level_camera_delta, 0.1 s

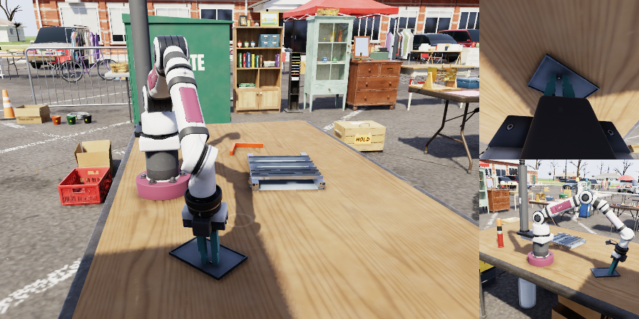R -63 435 644, 3 97 23, -99 -1 15, 12. Camera 455, 0 32 95, 100 0 0

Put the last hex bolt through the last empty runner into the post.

R501504500500500500500
